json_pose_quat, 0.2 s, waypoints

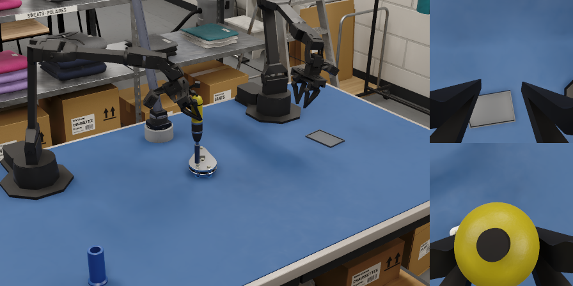R 307 -43 209, 25 44 -86, 87 -50 0, 33. L 306 382 148, 0 -18 -98, -99 11 -2, 40. Camera 1790 -1032 1016, -73 52 -45, 58 82 1
{"right": {"position": [0.307, -0.043, 0.209], "rotation": [0.133, -0.835, -0.484, -0.228], "gripper": 0.033}, "left": {"position": [0.306, 0.382, 0.148], "rotation": [0.060, 0.662, -0.744, 0.069], "gripper": 0.040}}

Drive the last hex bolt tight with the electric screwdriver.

{"right": {"position": [0.308, -0.042, 0.203], "rotation": [0.130, -0.837, -0.481, -0.228], "gripper": 0.029}, "left": {"rotation": [0.061, 0.662, -0.745, 0.064]}}
